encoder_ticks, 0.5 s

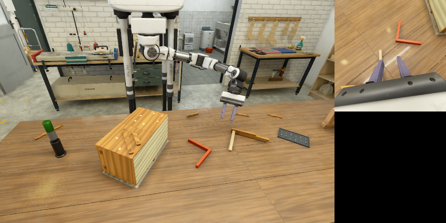R joints -100 77 86 94 -103 -67 38, 679 353 902, 51 -34 -79, -46 -88 9, 36. Torso joints 657. Base. Camera 1326 -65 1380, -83 14 -54, 16 99 2
910,2925,3029,3117,875,1289,2475,36,657,0,0,2048

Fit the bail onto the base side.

912,2816,3009,2910,829,1266,2811,36,658,0,0,2048
